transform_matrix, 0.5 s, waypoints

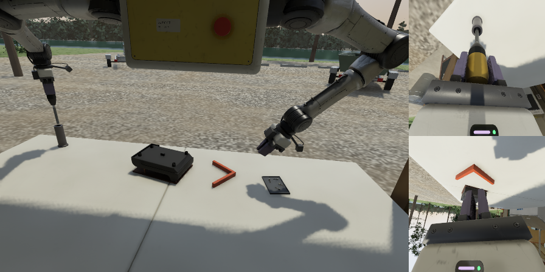R 205 -233 905, 7 58 -81, -94 -22 -24, 9. L 351 754 1047, 0 0 -100, -71 -71 0, 37. Base. Camera -574 -92 1287, 91 10 -40, 13 -99 3
right matrix: 0.322 -0.944 0.072 0.205 -0.787 -0.225 0.575 -0.233 -0.527 -0.242 -0.815 0.905; gripper: 0.009
left matrix: 0.706 -0.709 0.005 0.351 -0.709 -0.706 -0.001 0.754 0.004 -0.003 -1.000 1.047; gripper: 0.037
base: 0.000 0.000 0.000

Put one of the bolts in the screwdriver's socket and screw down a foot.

right matrix: 0.769 -0.639 0.021 0.199 -0.605 -0.717 0.346 -0.259 -0.206 -0.278 -0.938 0.871; gripper: 0.010
left matrix: 0.706 -0.708 0.005 0.351 -0.708 -0.706 0.001 0.755 0.003 -0.005 -1.000 1.048; gripper: 0.027
